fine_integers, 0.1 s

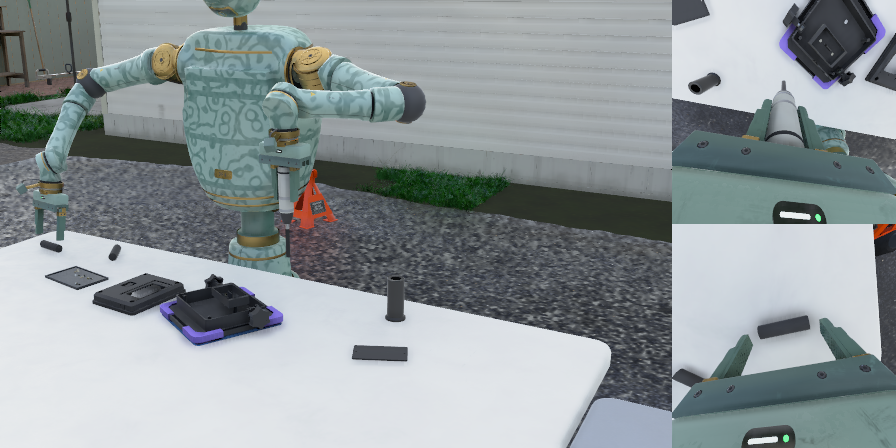R 317 -521 51, 15 -2 -99, -12 -99 1, 95. L 349 343 285, -1 0 -100, 0 -100 0, 34. Base. Camera 1780 1327 742, -82 -49 -29, -51 86 -1
31726,-52102,5149,31112,-1914,2421,9471,34912,34290,28471,31399,-6,-98,3393,0,0,0

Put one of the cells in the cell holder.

31505,-51865,3701,31018,-1911,3181,9471,34917,34280,28570,31403,-6,-96,0,2,-14,0
